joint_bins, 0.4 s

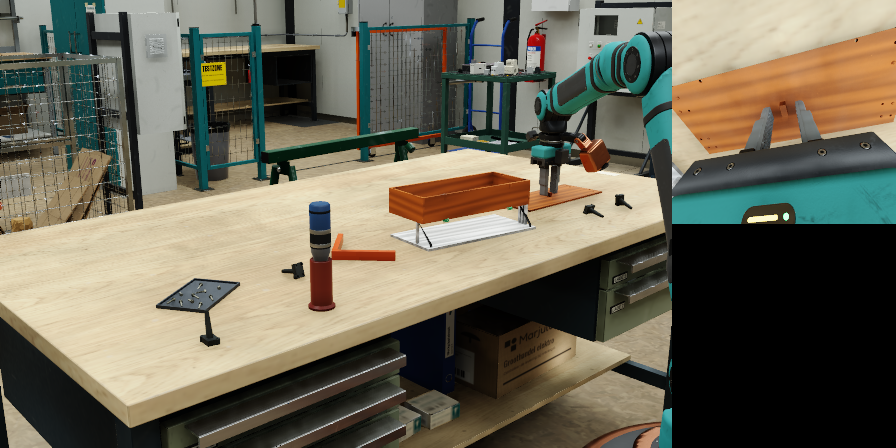R joints 29 26 84 0 70 147, 795 -401 26, 1 0 -100, 7 -100 0, 32. Camera -587 1229 505, 80 -54 -26, -57 -82 -2

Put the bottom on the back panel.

128 128 129 128 127 128 74
